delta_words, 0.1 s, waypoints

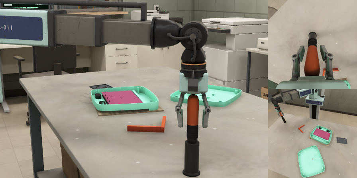R 151 325 979, 1 100 -1, -99 1 12, 51. Base. Camera 473, 0 23 97, 100 1 0

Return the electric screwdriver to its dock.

R down 2 ccw 1 open 2 B500500501
